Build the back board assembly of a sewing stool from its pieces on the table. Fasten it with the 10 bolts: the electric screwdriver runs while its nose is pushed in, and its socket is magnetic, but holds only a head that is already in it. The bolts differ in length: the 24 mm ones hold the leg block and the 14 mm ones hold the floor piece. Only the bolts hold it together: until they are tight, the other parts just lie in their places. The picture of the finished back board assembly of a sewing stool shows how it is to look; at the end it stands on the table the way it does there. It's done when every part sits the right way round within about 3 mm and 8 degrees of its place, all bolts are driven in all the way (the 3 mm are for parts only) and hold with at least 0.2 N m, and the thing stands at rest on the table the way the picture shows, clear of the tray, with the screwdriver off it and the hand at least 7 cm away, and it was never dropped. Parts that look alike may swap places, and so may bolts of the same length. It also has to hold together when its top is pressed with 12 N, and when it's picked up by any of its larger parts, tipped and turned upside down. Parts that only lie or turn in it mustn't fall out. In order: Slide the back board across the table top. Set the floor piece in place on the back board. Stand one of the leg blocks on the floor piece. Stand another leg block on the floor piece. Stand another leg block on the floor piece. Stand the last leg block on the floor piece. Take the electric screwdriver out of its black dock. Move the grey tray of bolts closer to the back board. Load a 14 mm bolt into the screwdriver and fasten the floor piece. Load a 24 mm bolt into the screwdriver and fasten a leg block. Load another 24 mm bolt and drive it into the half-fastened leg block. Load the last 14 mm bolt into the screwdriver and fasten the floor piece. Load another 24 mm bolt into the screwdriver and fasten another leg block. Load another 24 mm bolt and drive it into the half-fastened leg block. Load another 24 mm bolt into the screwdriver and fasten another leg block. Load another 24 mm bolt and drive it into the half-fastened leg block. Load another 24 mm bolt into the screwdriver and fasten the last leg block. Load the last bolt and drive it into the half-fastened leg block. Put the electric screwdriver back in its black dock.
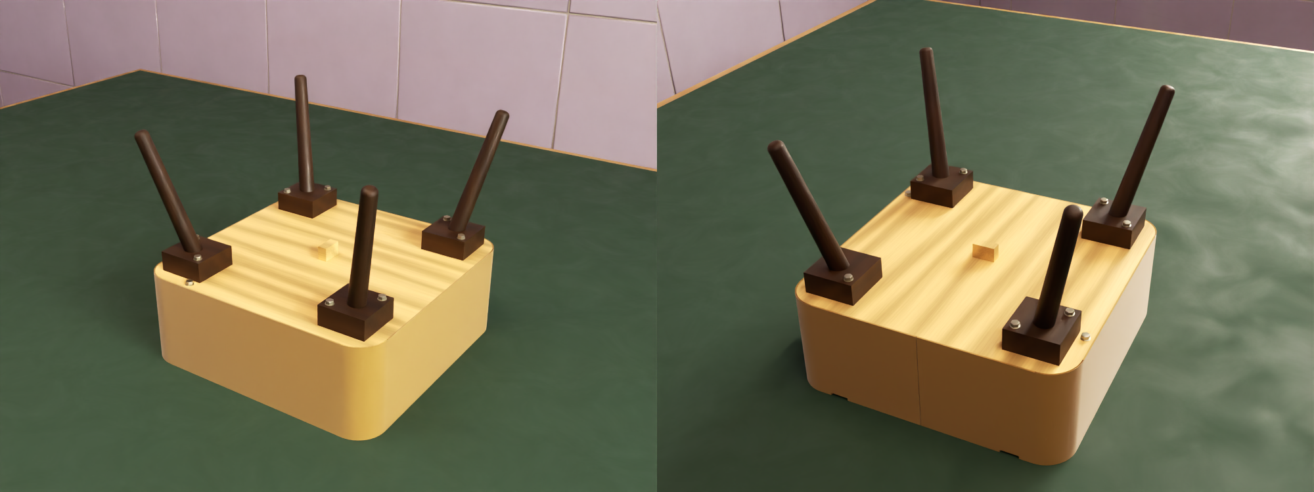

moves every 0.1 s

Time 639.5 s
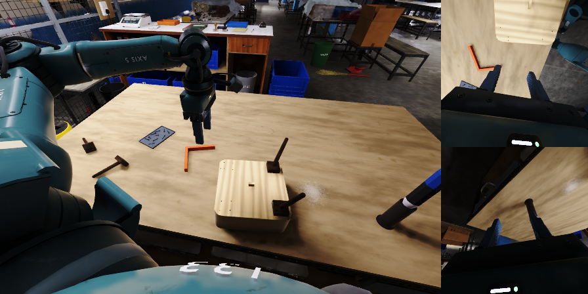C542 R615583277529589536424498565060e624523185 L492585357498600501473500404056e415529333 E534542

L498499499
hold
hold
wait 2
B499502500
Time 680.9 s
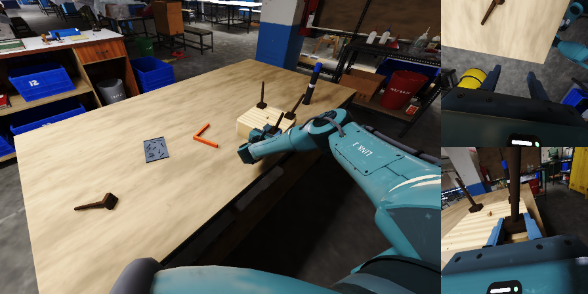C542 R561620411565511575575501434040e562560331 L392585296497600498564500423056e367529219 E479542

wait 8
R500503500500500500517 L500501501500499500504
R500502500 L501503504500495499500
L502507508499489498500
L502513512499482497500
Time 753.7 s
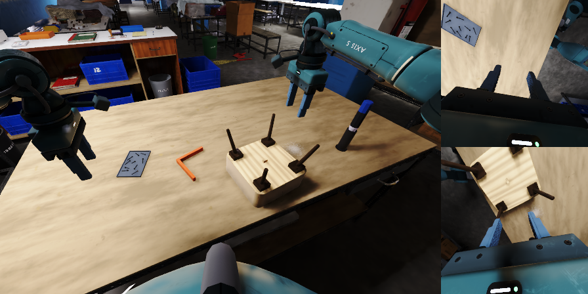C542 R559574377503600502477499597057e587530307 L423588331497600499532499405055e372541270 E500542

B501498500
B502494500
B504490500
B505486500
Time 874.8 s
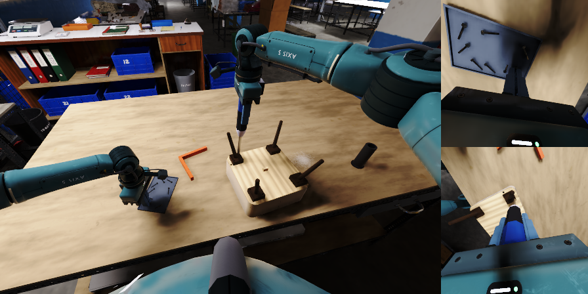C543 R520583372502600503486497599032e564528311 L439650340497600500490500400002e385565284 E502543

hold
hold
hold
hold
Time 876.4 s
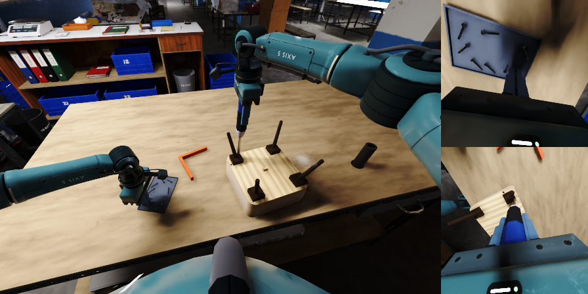C543 R520583372502600503487497599032e564528311 L439650340497600500490500400002e385565284 E502543

hold
R500507500
hold
hold
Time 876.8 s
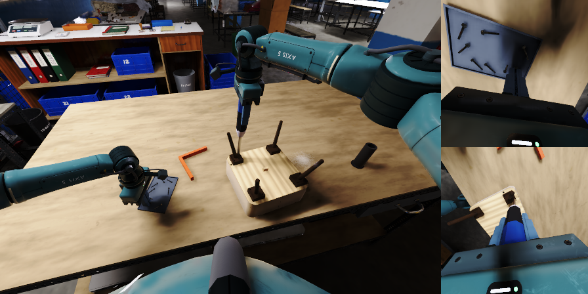C543 R520583372502600503486497599032e564528311 L439650340497600500490500400002e385565284 E502543

hold
hold
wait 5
Re501519502
hold
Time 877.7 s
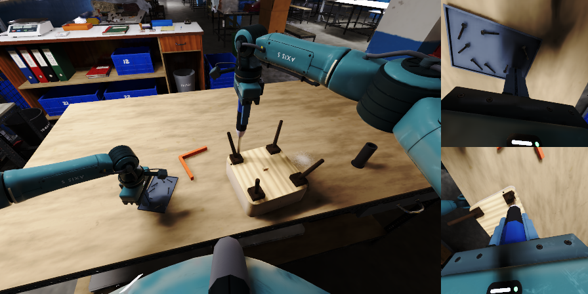C543 R520582372502600503486497599032e564530311 L439649340497600500490500400002e385564284 E502543

hold
R500505500499498500500 L500500501
R500503500499495500500 L500497501
R500492500499494500500 L501491501
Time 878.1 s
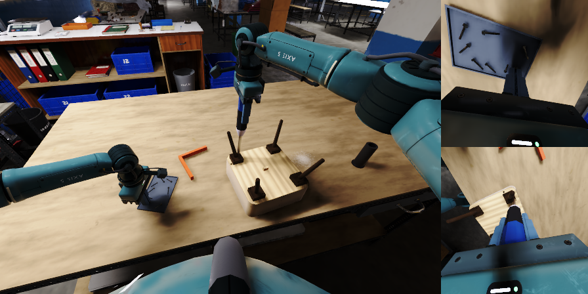C543 R520582372502600503482498598032e564531311 L439648340497600500490500400002e385564284 E502543

R499473499500496500500 L502483500500499499500
R503464494 L506478500501499496500
R512472485500500501500 L514476500502498490500
R515488478499501503500 L525478499503495483500
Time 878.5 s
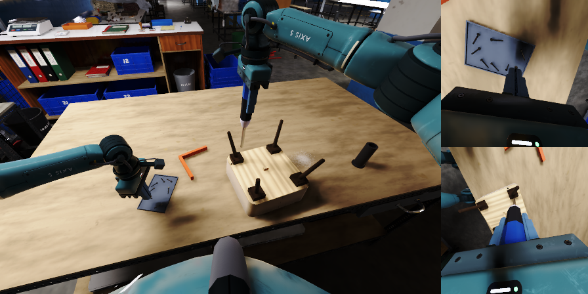C543 R523571368501600503480497598032e568526310 L445638340508600502493503400002e382561282 E502543

R507498473498501505500 L536482499504493476500
R493502469497501508500 L543485498504493471500
R480504467497502511500 L546485497504493467500
R472505466496503512500 L548484497503492466500e495507485
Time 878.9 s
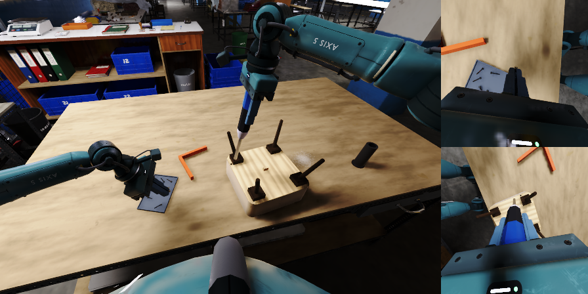C543 R518572355487599500483498599032e581529307 L465628340549586511507508401002e379563276 E502543

R468505465496503513500 L549484498502492465500
R468505467496502513500 L547484498502494467500
R472505471496502511500 L540485499502495471500
R477503477497501509500 L531487500501496476500
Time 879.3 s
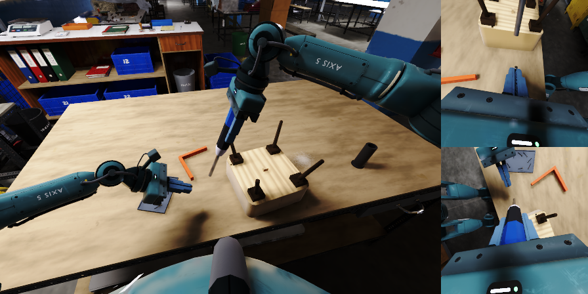C543 R505576341470595495486501599032e585535307 L484619340581556518519504402002e380570272 E502543

R485502485498501506500 L521492499500497483500
R492500492 L512496499500498491500
R497499497
R499499499500500501500 L501500500500500499500
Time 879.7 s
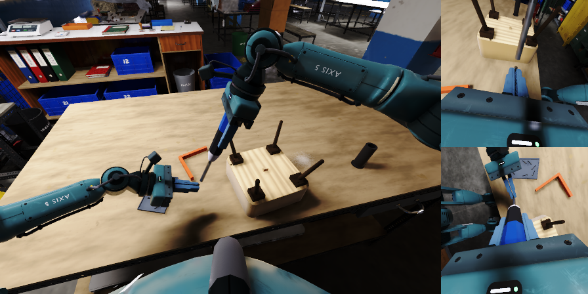C543 R502576338467594494487502599032e585537306 L488617340587546520522502402002e382576270 E502543

hold
hold
hold
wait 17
L502497500
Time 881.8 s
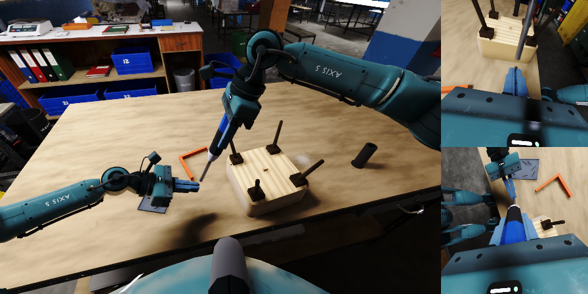C543 R502577338466594494487502599032e585537306 L489617340587545520522501402002e382576270 E502543

L504495501
L504494502
L502494501
L501495500
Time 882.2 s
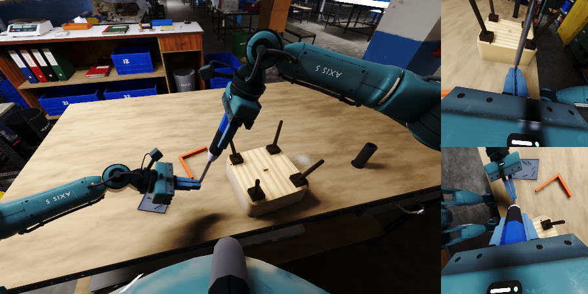C543 R502577338466594494487502599032e585537306 L490614340587545520522501402002e382575271 E502543

L501496500
L501496501
L501495501
L502494500
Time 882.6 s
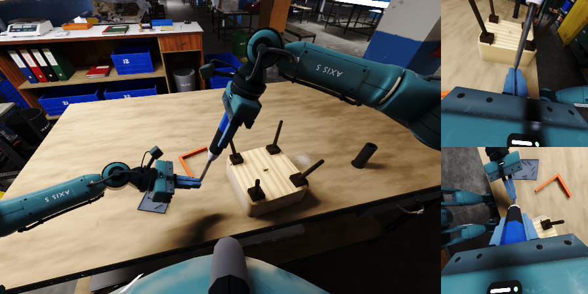C543 R502576338466594494487502599032e585537306 L490613340587546520522501402002e382574272 E502543

L504493500
L504493501
hold
L502496500
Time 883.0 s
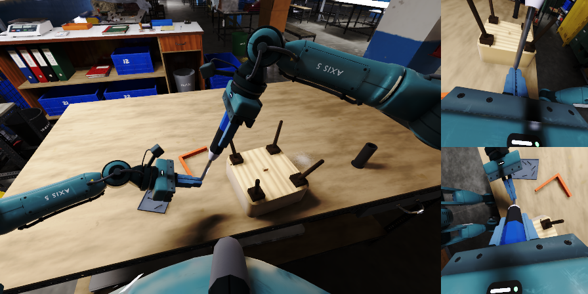C543 R502576338466594494487502599032e585536306 L491612341586546520522501402001e382574272 E502543

L502496501
L502495501501500499497
L501495501
L501495501
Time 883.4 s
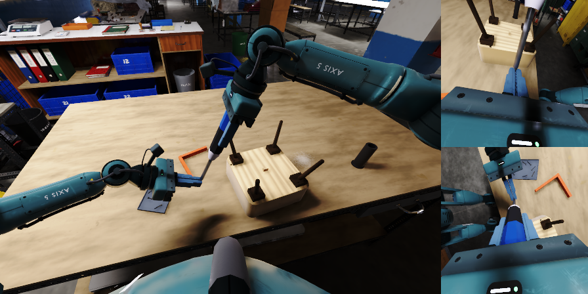C543 R502575338466594494487502599032e585536306 L491612341586547520521502402001e382573272 E502543

L502495500500500498508
hold
hold
L502498501501500499500
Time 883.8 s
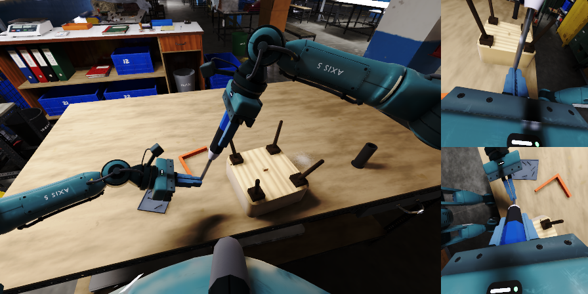C543 R502575338466594494487502599032e585536306 L491612341587546519521501402002e382573272 E502543

L501502500
L500502499
hold
hold
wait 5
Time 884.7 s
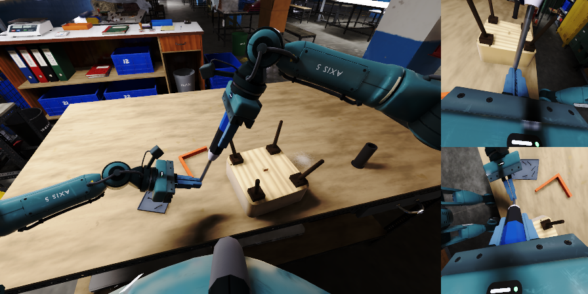C543 R502576338466594494487502599032e585537306 L491613340587546520521502402002e382574272 E502543

L500501500
L498505500
L496509499
L495512498
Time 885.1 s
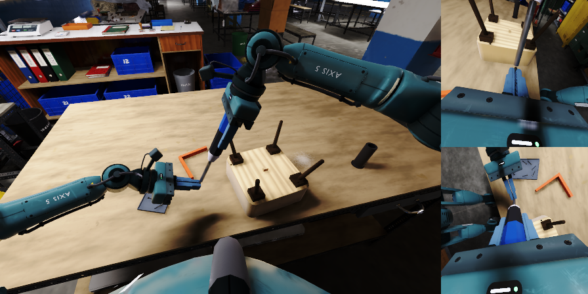C543 R502577338466594494487502599032e585537306 L490615340587545520521502402002e382575271 E502543

L495510499
hold
L500502500
hold
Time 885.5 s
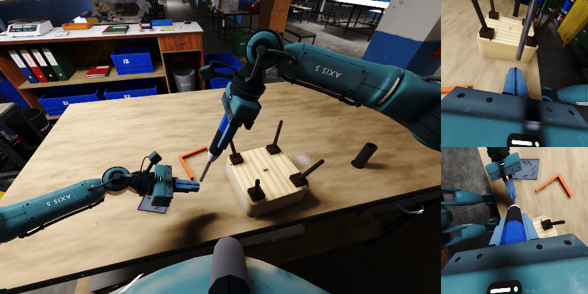C543 R502577338466594494487502599032e585537306 L489617340587545520521502402002e382576270 E502543

hold
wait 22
L501498500
L503495501
L504493502
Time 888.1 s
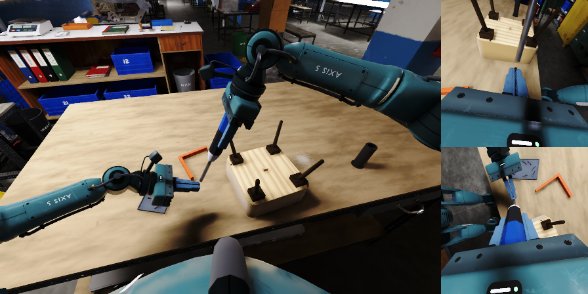C543 R502577338466594494487502599032e585537306 L489616340587545520521502402002e382576270 E502543

L504493501
L502494500
L501494500
L501495501
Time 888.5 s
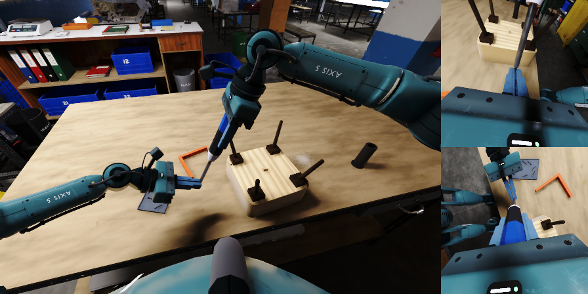C543 R502577338466594494487502599032e585537306 L490614341587545520521502402002e382575271 E502543

L501496501
L502495500
L502494499
L502494500
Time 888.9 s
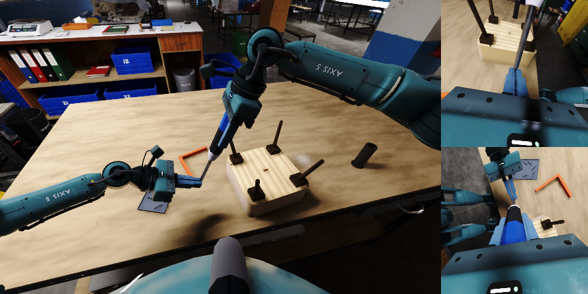C543 R502576338466594494487502599032e585537306 L491613341587546520521502402002e382574272 E502543

L503496501
L503496501
L502496502
L501496502
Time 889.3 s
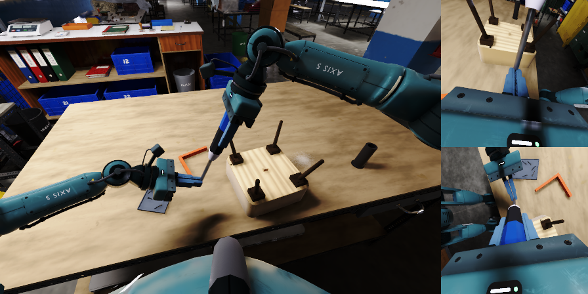C543 R502576338466594494487502599032e585536306 L491612341587546520521502402002e382574272 E502543

L500496501
L500495500
L501495499
L502496499
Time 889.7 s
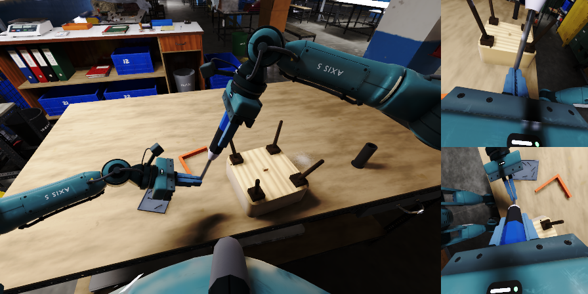C543 R502575338466594494487502599032e585536306 L491611341587546520521502402001e382574272 E502543

hold
L501499500
L500503500
L500504500
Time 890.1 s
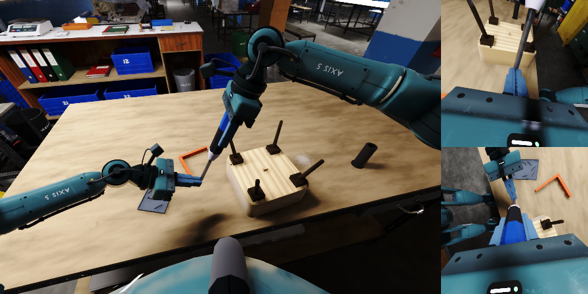C543 R502576338466594494487502599032e585536306 L491612341587546520521502402001e382574272 E502543

L500501500500500499490
hold
L500499500500500500500
hold
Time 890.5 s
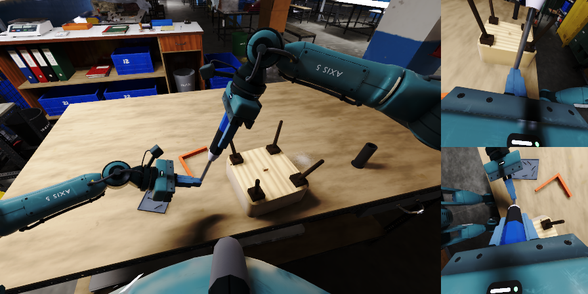C543 R502576338466594494487502599032e585537306 L491613341587545520521502402000e382575272 E502543

hold
hold
hold
hold
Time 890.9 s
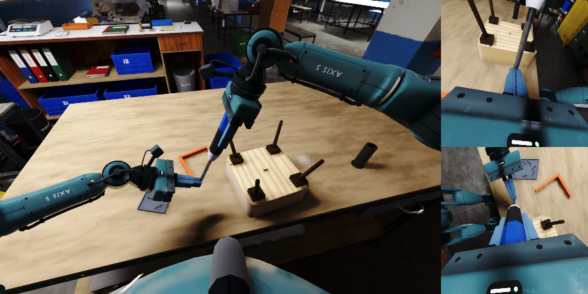C543 R502576338466594494487502599032e585537306 L490613341587546520521502402001e382574272 E502543

hold
L501499500500500500508
hold
hold
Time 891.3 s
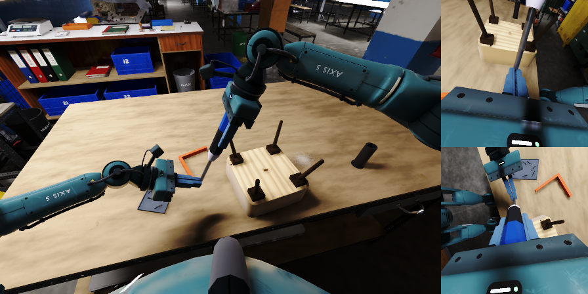C543 R502576338466594494487502599032e585537306 L491613341587546520521502402002e382574272 E502543

hold
hold
hold
hold
hold
hold
hold
L500499500
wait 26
L501500500500500499514
L501500500500500499506
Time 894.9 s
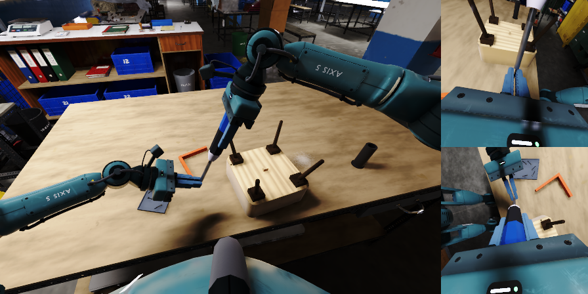C543 R502576338467594494487502599032e585537306 L491613341587546520521501402007e382575272 E502543

hold
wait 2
L499500499
L497500499
L493500498
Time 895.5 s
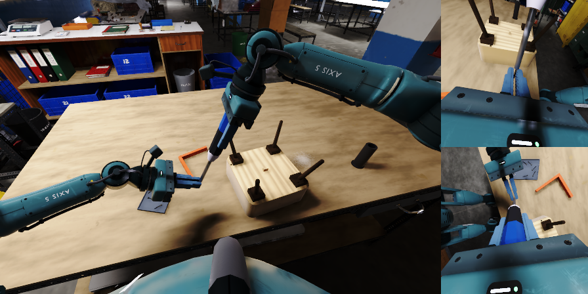C543 R501577338466594493487502599032e585537306 L490613341587545520521501402006e382575272 E502543

R502499502 L489500497497499501500
R504497505501500497500 L485503498491496502500
R507495513501500494500 L483505500485492503500
R512494523502500491500 L482508501478488505500
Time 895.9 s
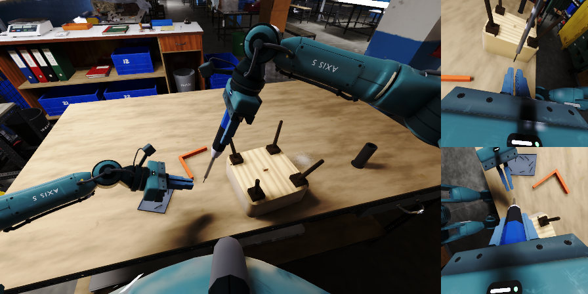C543 R504575342472596495487502599032e583535307 L483616341584552519530486406006e379571270 E502543

R518494533503500487500 L482510501473484507500
R520494540505500484500 L483511502471482508500
R519495540505500484500 L483512502471480508500e499484509
R516498534504500487500 L483512503472478508500
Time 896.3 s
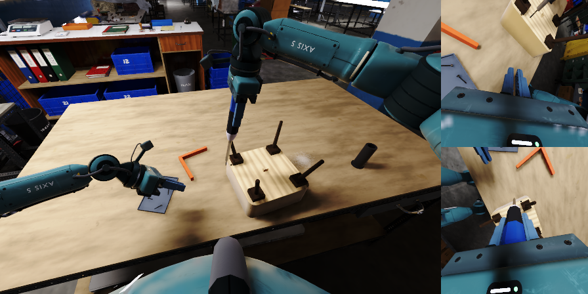C543 R513574358495600500487499599032e573529309 L473625341572568515557455431006e378564273 E502543

R513500524503500490500 L483511503473476508500
R508502513 L483511502474475508500
R503501505501500498500 L483511502475474509500
L483511502477473509500
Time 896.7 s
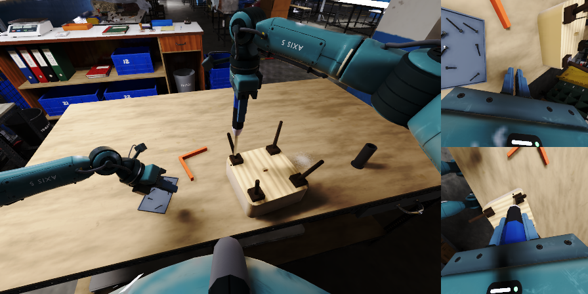C543 R516575363502600502487498599032e568527310 L462632339557581511581446478006e378561276 E502543

L483511502478472509500
L483511502480471510500
L482511502481470511500
L482511503483469511500
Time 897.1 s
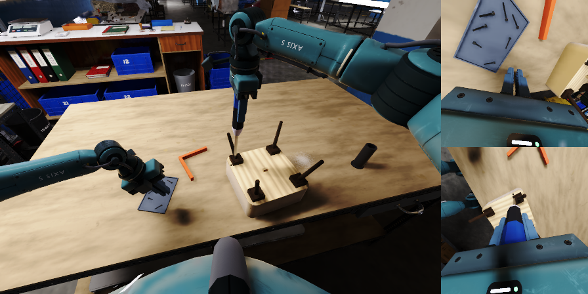C543 R516574363502600502487498599032e568527310 L451638337540591506586460530006e380560280 E502543

L482511503485469511500e506498511
L482510502486468511500
L483509502488467511500
L483510502490467512500
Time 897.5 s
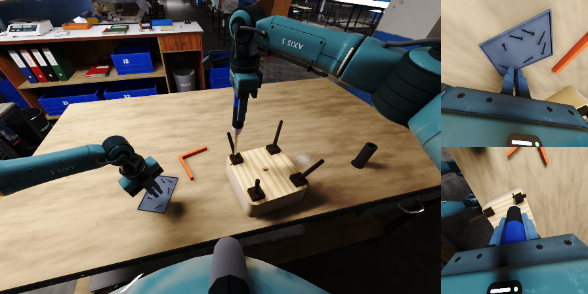C543 R516574363502600502487498599032e568527310 L443641334522597503565483574006e383560284 E502543

L483510502492468512500
L485508502494471511500
L488506502496476510500
L492503501497484507500
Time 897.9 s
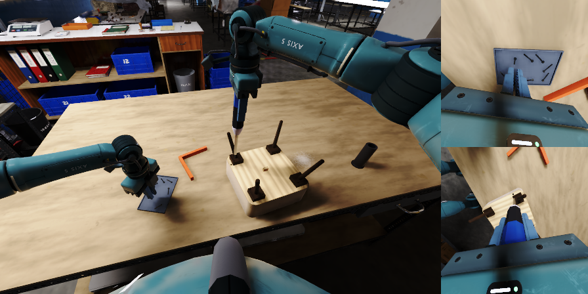C543 R516574363502600502487498599032e568527310 L437643333506600500532498595006e386561287 E502543

L496502500499491504500
hold
hold
hold
hold
